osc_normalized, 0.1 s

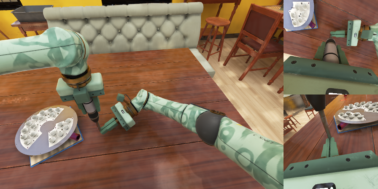R 481 102 803, -41 86 -30, 90 43 0, 1. L 477 112 951, 1 1 -100, 11 -99 -1, 32. Base. Head -8 46. Camera 176 -11 1304, 69 -10 -72, -14 -99 0

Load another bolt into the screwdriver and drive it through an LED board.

[0.000, 0.000, 0.000, 0.000, 0.000, 0.000, 1.00, -0.002, 0.000, -0.001, 0.000, -0.002, -0.169, 0.59, 0.000, 0.000, 0.000, 0.000, 0.000]
